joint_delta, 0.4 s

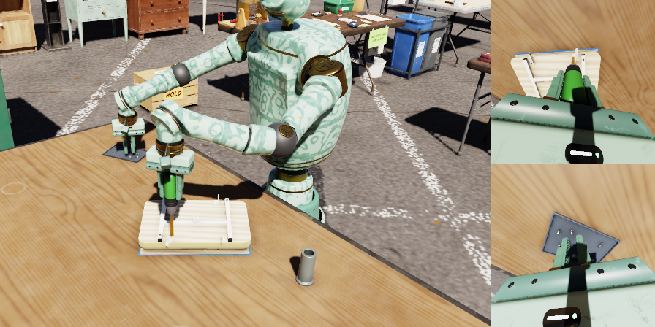R joints 63 32 -61 74 92 -113 171, 559 -263 33, -1 -11 -99, 99 -16 0, 14. L joints 77 34 -47 65 111 -137 -59, 607 332 190, 0 1 -100, 77 -64 -1, 33. Torso joints 293. Base. Camera 963 1350 849, -43 -77 -47, -89 46 6

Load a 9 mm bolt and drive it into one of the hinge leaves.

R500500500501500500500500 L497502500503499502499490 B500500500
